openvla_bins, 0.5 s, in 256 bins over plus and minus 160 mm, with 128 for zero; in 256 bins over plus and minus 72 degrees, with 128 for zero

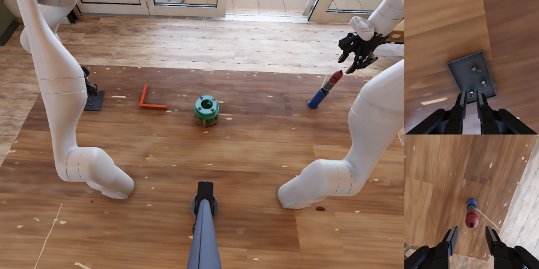R 537 -264 739, 0 45 89, -21 -87 44, 50. L -521 -198 938, 3 36 93, -95 -27 13, 18. Camera 806, 0 -45 -89

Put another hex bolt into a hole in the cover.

128 128 128 128 128 128 149 128 129 130 128 128 128 53
